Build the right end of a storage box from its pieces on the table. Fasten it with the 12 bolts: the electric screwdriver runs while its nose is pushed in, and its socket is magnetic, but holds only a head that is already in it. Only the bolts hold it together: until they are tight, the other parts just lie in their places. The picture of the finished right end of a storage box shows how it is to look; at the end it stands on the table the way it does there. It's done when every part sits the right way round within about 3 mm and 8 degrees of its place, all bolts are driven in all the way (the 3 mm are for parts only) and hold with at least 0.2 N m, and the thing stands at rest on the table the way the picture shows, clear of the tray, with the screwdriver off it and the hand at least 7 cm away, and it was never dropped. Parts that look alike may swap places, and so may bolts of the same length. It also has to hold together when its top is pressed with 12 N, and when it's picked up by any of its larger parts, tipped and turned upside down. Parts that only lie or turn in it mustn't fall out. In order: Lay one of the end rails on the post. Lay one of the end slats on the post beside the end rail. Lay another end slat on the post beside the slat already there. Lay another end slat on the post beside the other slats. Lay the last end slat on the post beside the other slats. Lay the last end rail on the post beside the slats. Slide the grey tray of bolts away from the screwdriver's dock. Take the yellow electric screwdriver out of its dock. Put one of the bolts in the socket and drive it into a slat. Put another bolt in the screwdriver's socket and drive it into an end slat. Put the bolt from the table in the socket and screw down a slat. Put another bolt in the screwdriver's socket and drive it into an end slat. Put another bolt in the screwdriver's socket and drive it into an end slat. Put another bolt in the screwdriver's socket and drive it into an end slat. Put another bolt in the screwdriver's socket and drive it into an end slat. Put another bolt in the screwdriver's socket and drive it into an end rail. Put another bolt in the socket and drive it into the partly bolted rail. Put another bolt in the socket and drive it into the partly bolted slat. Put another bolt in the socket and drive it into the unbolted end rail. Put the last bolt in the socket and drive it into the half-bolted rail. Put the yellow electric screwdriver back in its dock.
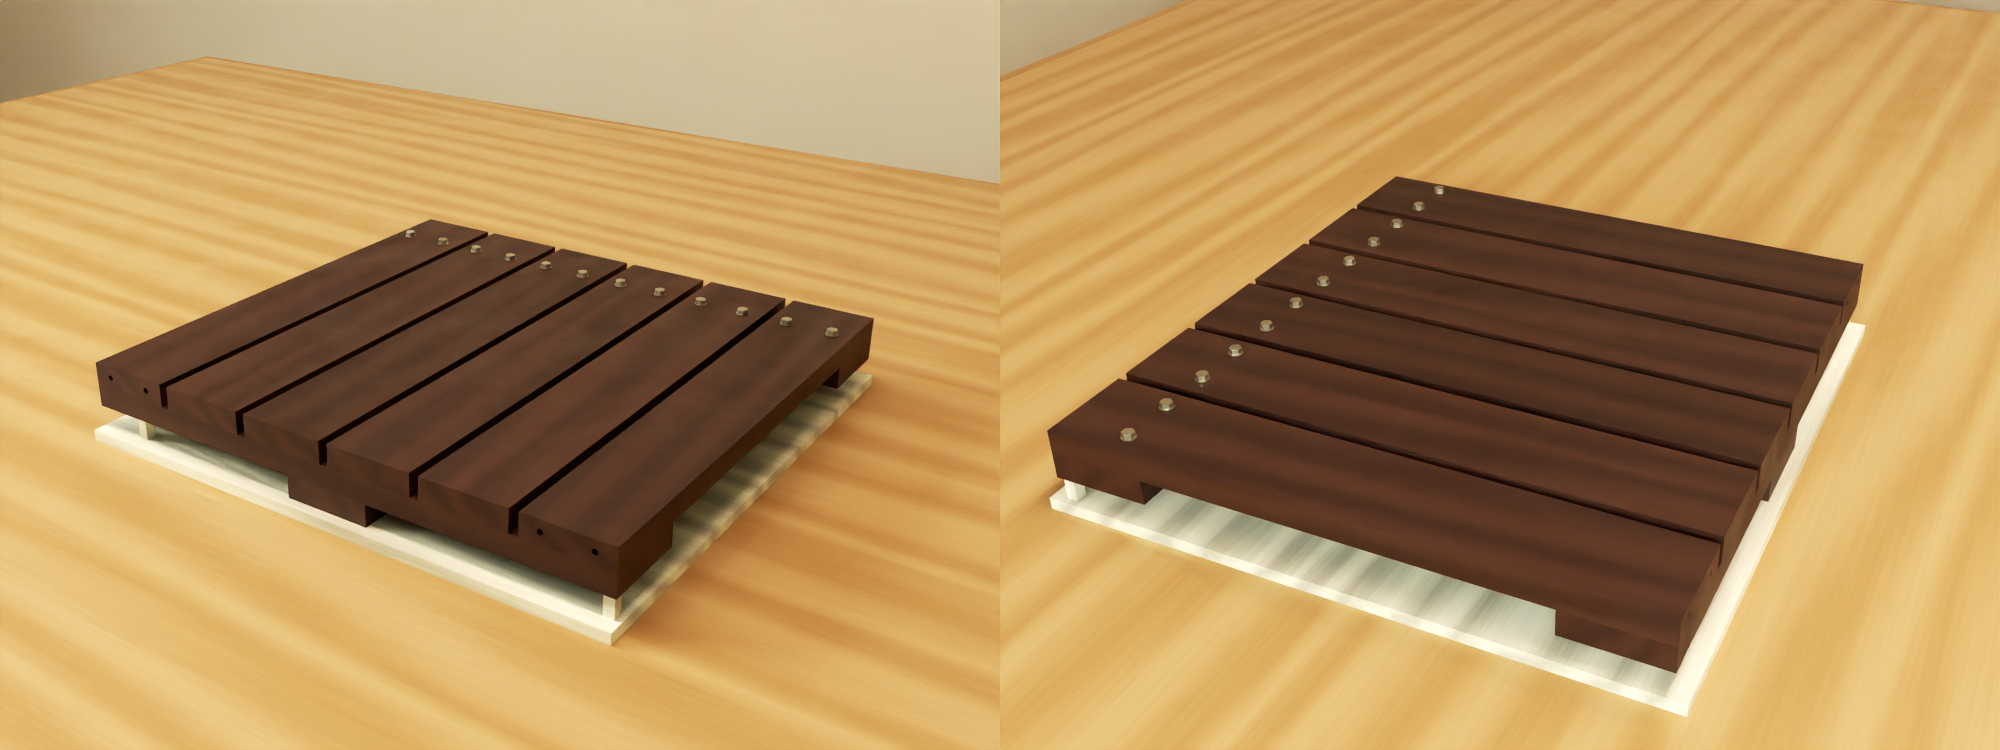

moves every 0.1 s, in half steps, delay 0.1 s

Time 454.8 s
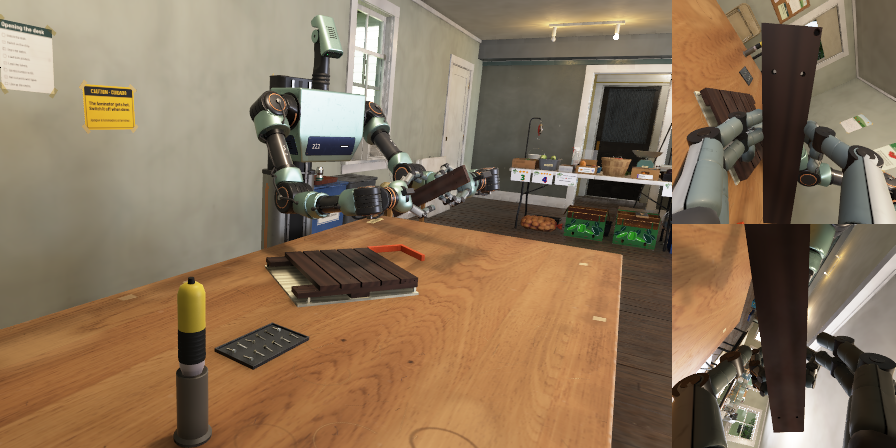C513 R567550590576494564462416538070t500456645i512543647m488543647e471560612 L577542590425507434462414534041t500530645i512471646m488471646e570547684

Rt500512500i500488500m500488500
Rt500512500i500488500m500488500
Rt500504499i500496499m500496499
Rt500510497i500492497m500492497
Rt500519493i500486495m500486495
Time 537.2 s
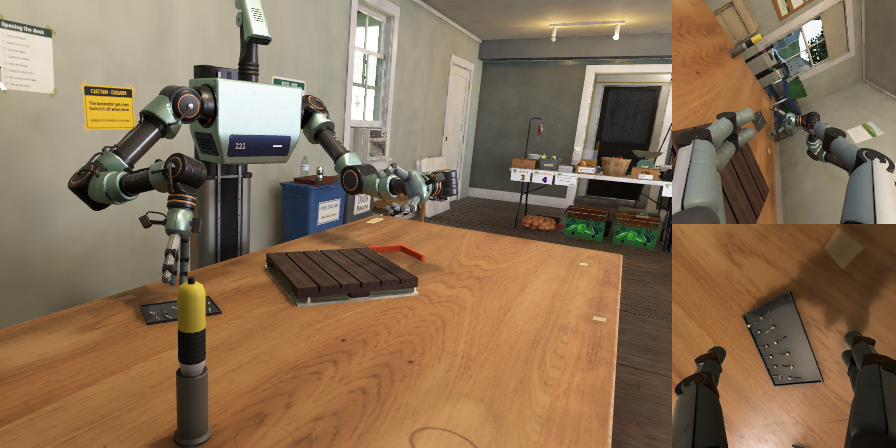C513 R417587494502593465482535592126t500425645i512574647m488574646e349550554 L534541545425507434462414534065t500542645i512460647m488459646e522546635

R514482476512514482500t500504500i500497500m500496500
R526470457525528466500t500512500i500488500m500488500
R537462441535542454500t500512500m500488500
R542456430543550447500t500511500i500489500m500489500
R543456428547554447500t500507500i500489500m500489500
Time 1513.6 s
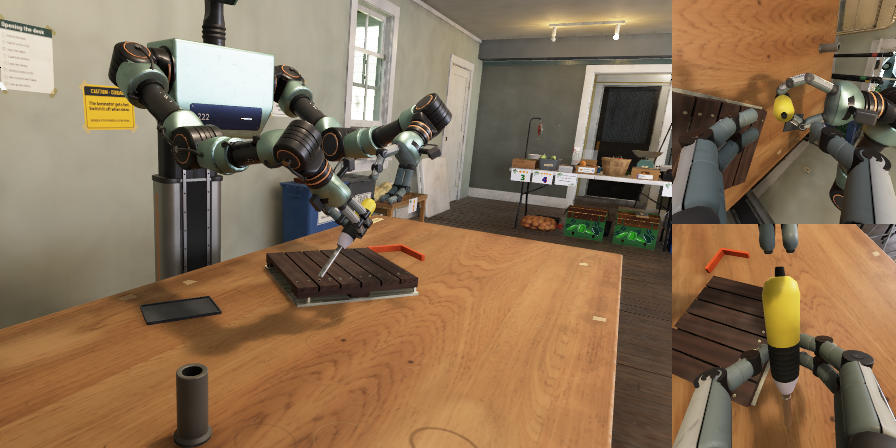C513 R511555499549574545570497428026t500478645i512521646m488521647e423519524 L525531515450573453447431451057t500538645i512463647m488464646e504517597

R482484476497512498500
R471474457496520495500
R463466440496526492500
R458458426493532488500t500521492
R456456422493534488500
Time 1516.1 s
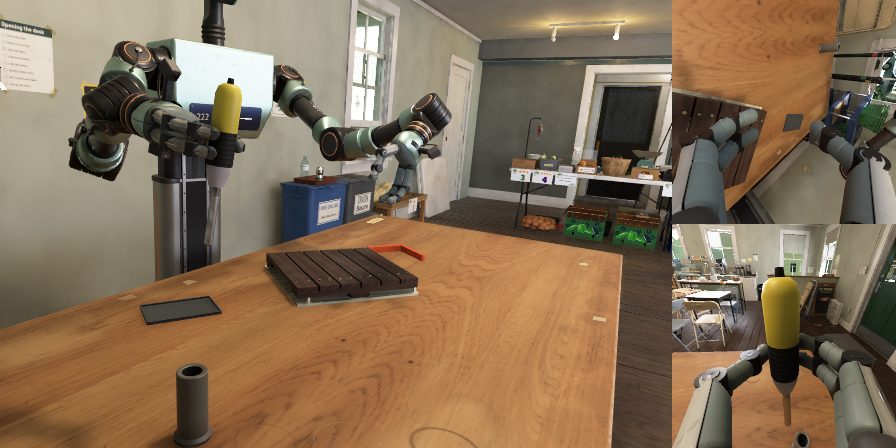C513 R462508398576516437438490422026t500478645i512521646m488521647e378523501 L525531515450573453447431451057t500538645i512463647m488464646e504517597

R474468449496518481500
R482476466497514486500
R490484486
R497492498499502497500
R499494504
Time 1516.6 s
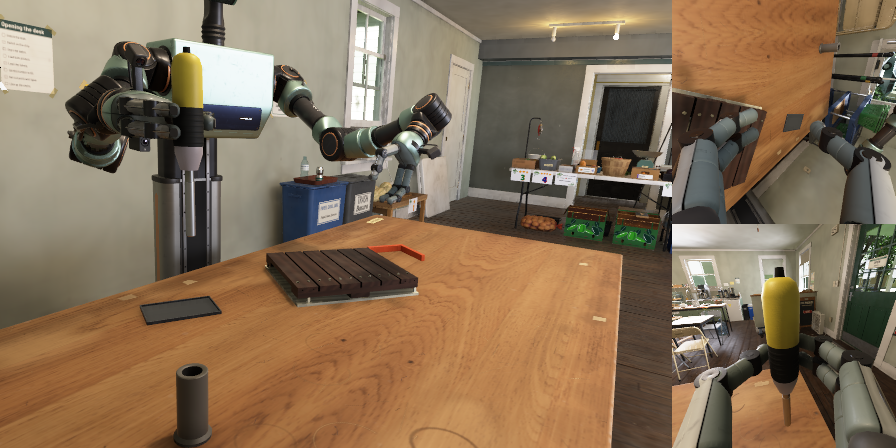C513 R458504389571507430430496429026t500478645i512521646m488521647e380519499 L525531515450573453447431451057t500538645i512463647m488464646e504517597

hold
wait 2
R501496506
R501502506 L499504504
R498512506e506516499 L499516504e502512497
R498526506e506532499 L499530504e502528497
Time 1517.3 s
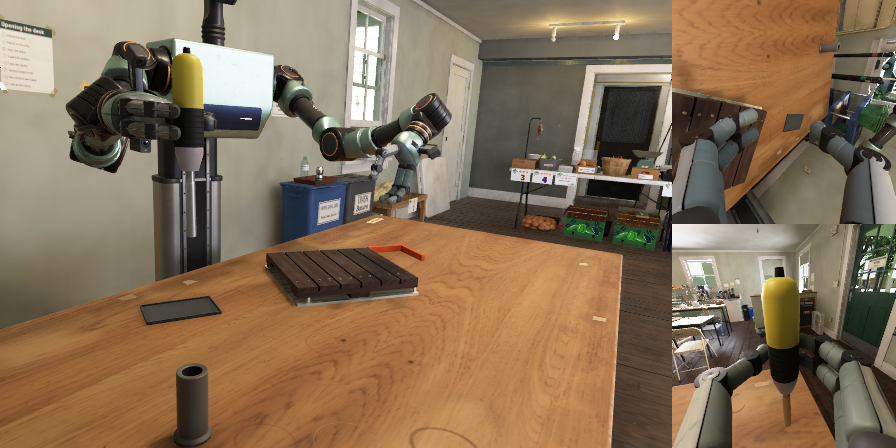C513 R458505389571507430430496429026t500478645i512521646m488521647e380520499 L525532515450573453447431451057t500538645i512463647m488464646e504518597

R499540504e506544499 L499542504e502542497
R501546503e507550497 L501548503e502548497
R499556504e506560499 L499558504e502558497
R499560504e506568499 L499562504e502564497
R499562504e507576497 L499564504e503570495
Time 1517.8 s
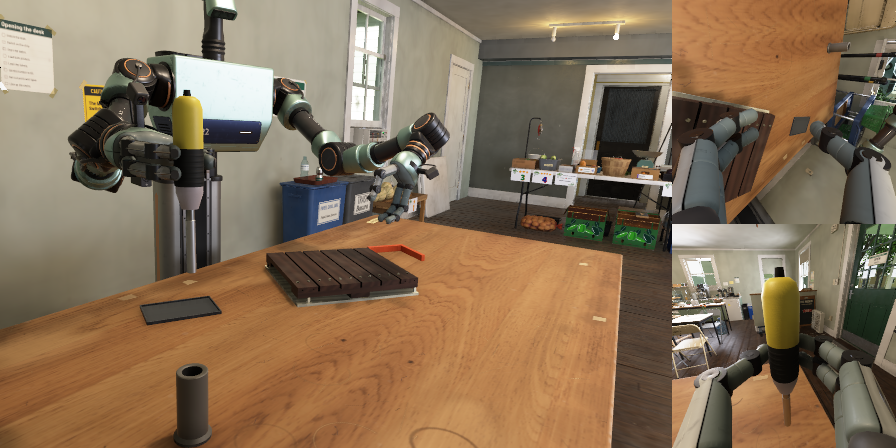C513 R458517389571507430430496429026t500478645i512521646m488521647e380531499 L525544515450573453447431451057t500538645i512463647m488464646e504529597

R499562504e506582494 L501566503e507576493
R501558503e507584493 L501562503e508578491
R501552503e507582490 L501554503e509576489
R499540502e507578490 L499544502e511570488
R499528502e506570487 L499532502e512560486
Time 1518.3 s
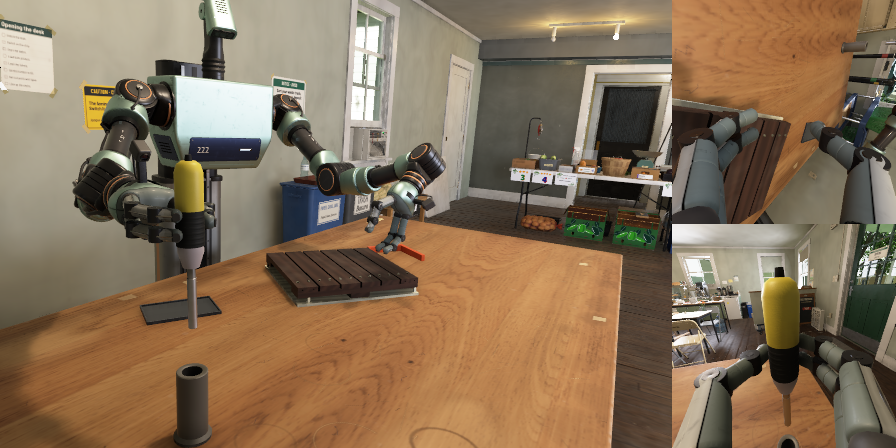C513 R458535390571506429430496429026t500478645i512521646m488521647e380547500 L525563515450573452447431451057t500538645i512463647m488464646e503546598

R499514502e506554487 L501518503e512546486
Re507538490 L501506503e511530488
hold
hold
hold
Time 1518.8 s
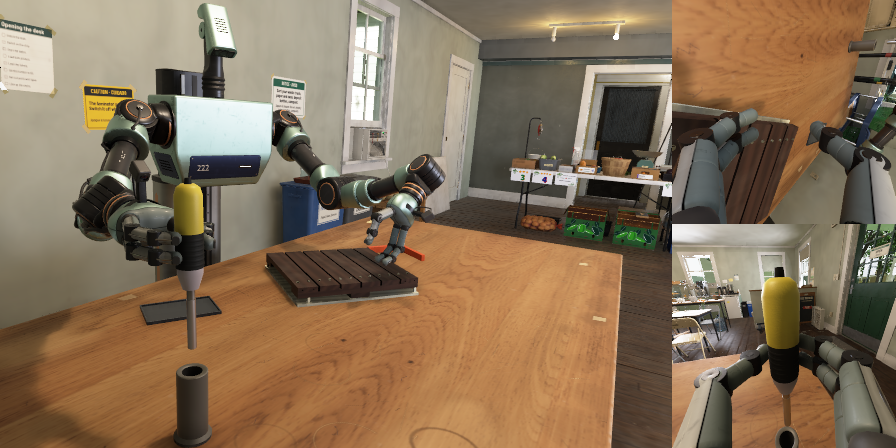C513 R458539389571507430430496429026t500478645i512521646m488521647e380554499 L525567515450573453447431450057t500538645i512463647m488464646e504552597

hold
hold
hold
hold
hold
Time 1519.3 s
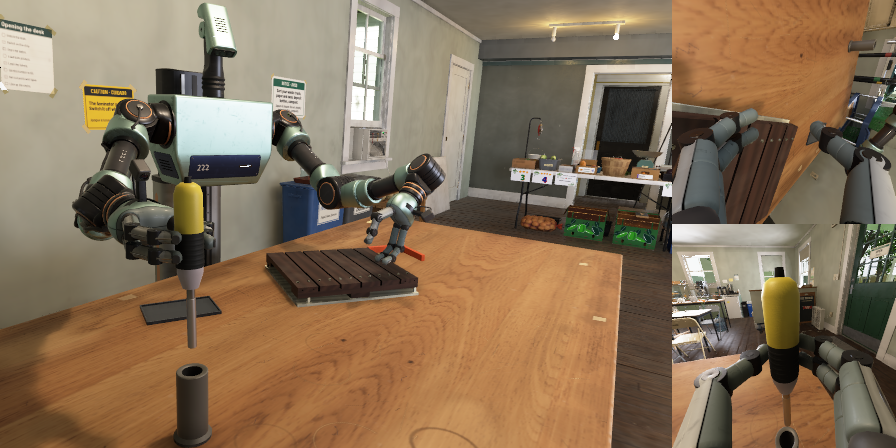C513 R458539389571507430430496429026t500478645i512521646m488521647e380554499 L525567515450573453447431451057t500538645i512463647m488464646e504552597

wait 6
R499496504
R501500506
R500502507
R500508507
R499510509
R500510507
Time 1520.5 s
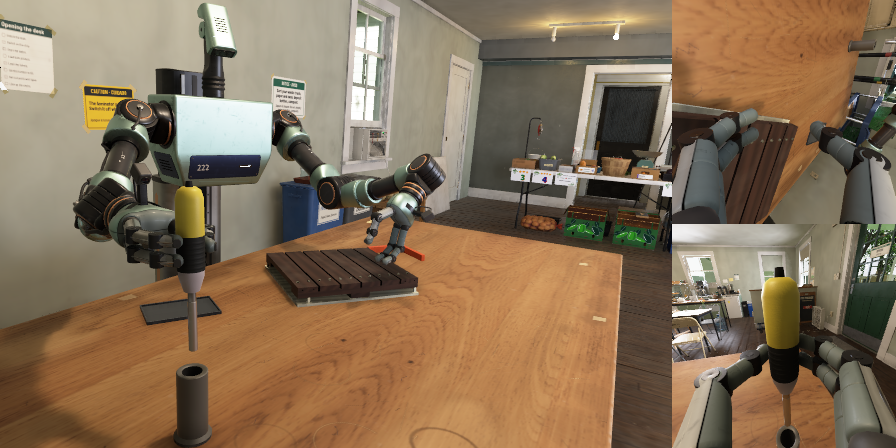C513 R458541390571507430430496429026t500478645i512521646m488521647e380555500 L525567515450573453447431451057t500538645i512463647m488464646e504552597

R500502507
R501498506
hold
hold
hold
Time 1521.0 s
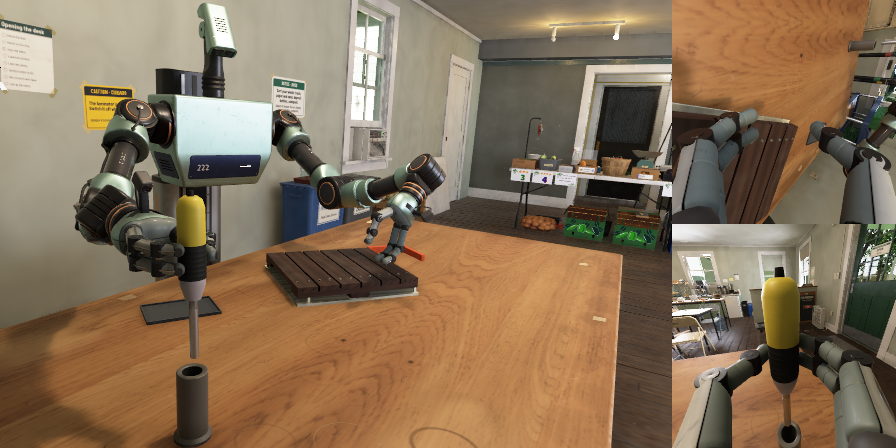C513 R459543390571507430430496429026t500478645i512521646m488521647e380555500 L525567515450573453447431451057t500538645i512463647m488464646e504552597

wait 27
Ri500484494
hold
R499496504
R498500506499502502500
R497510505
R497524505501500503500
R498538503
R498550503502500501500
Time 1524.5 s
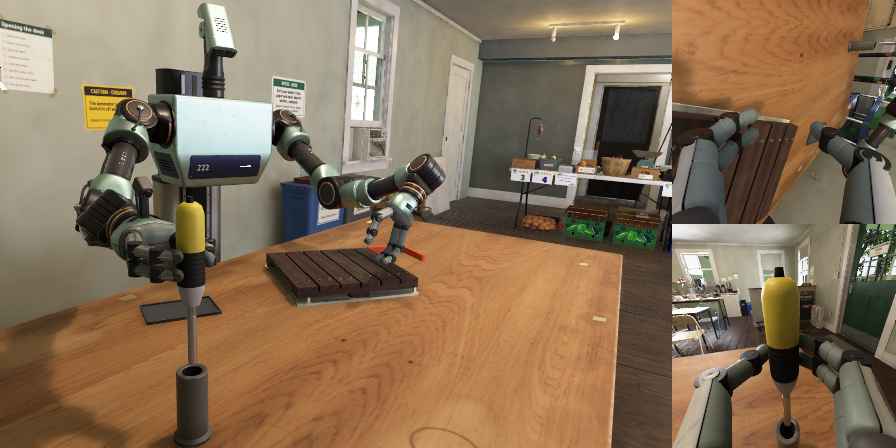C513 R458546390570507429429495429026t500478645i512521645m488521647e380556501 L525567515450573453447431451057t500538645i512463647m488464646e504552597

R498556503
R499556504
R501552506
R501538506
R499526504
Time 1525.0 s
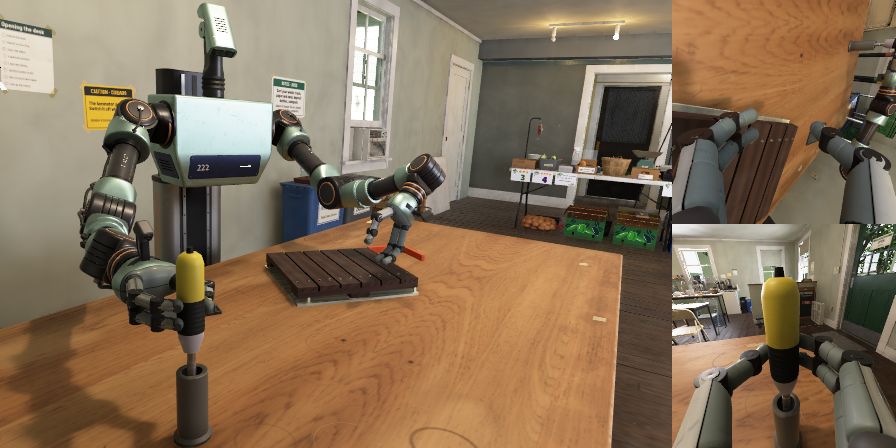C513 R458562390570508429430495429026t500478645i512521645m488521647e381559503 L525567515450573453447431451057t500538645i512463647m488464646e504552597

R498514503
R499504504
R499498504
hold
hold
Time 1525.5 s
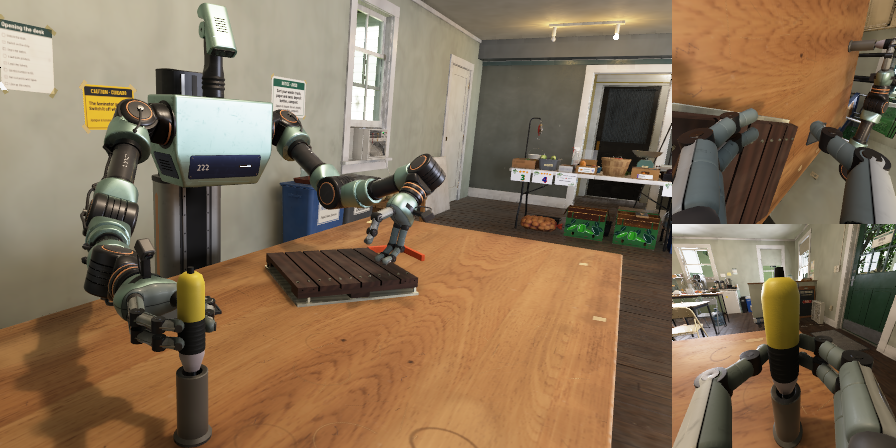C513 R458566390570508429430495429026t500478645i512521645m488521647e382559503 L525567515450573453447431451057t500538645i512463647m488464646e504552597

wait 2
R499494504
R499496504
R499500504
R499502504
R499504504
R499504504
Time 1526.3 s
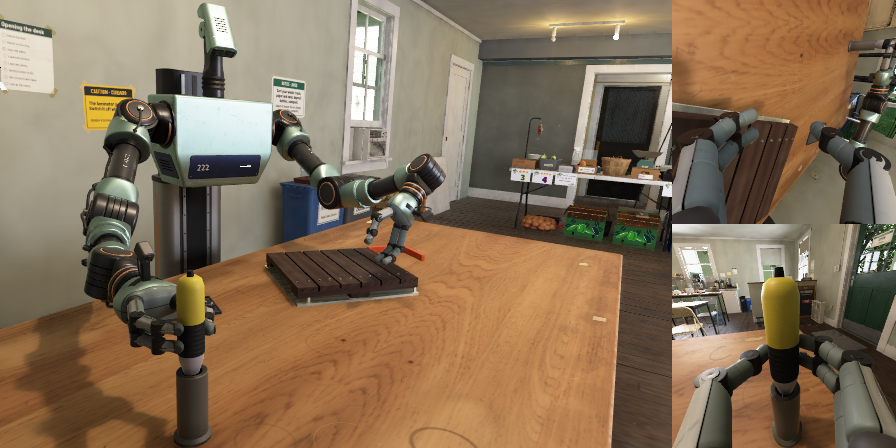C513 R458568390570508429430495429026t500478645i512521645m488521647e382559503 L525567515450573453447431451057t500538645i512463647m488464646e504552597

R499506504
R499502504e506504499
hold
hold
hold
